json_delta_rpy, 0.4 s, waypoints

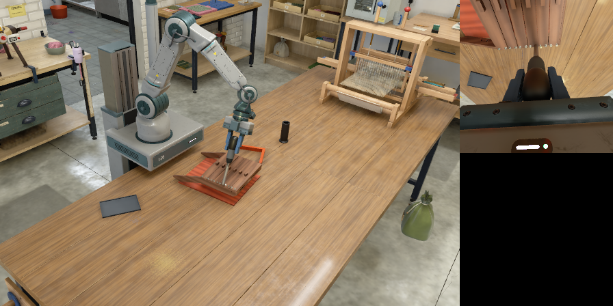R 469 39 978, 6 -44 -90, 99 14 0, 34. Base. Camera 1274 -1059 1863, -50 67 -55, 78 62 4

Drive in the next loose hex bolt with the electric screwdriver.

{"arm": {"position": {"x": 0.7, "y": -8.8, "z": 15.0}, "rotation": {"roll": 3.8, "pitch": 0.4, "yaw": 0.0}, "grip": 0.22}, "base": {"forward": -0.1, "left": 0.0, "turn_left": 0.0}}
